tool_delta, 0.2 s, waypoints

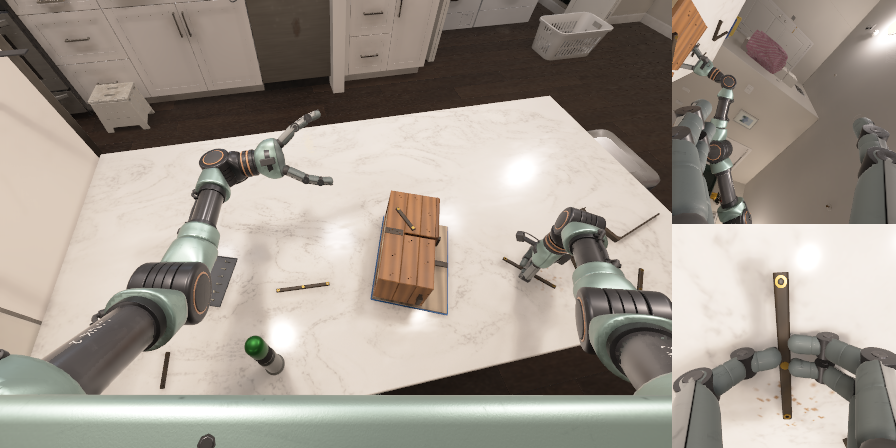R 547 786 363, 0 100 -1, 61 0 79, 5, tips 0 -11 129, 12 11 130, -12 11 130. L -36 460 512, 98 -12 15, -18 -80 57, 126, tips 0 75 145, 12 -74 147, -12 -74 147. Base. Head 0 56. Camera 785, 0 83 56, 100 0 0

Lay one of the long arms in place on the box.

R500499499500500500496t500502499i500498500m500498500 L504459486491499479500t500500500i500500500m500500500 E500500
